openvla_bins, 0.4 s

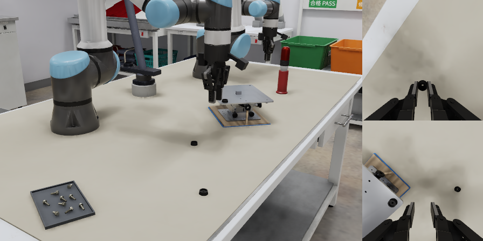R 103 -81 1131, 0 94 34, -55 28 -78, 33. L 450 -337 1968, -1 94 35, 11 35 -93, 18. Camera 433, 0 -94 -34

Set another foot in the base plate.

92 174 83 128 128 128 97 125 139 56 129 142 133 30
